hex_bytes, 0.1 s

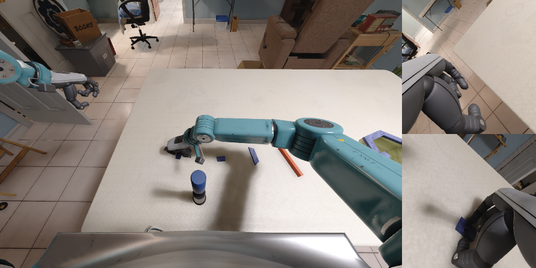R -92 526 256, 0 100 0, -98 0 20, 18, tips 17 23 107, 17 70 108, 6 43 74. L -394 332 373, 0 100 0, -19 0 -98, 19, tips 17 -24 106, 17 -71 108, 6 -44 74. Base. Head 0 55. Camera 522, 0 82 57, 100 0 0

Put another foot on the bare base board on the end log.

7FF8037F9800800800D597FF80F8008027E97F9800800800800800800800800800CEC800800800800800800800800800800800800800800
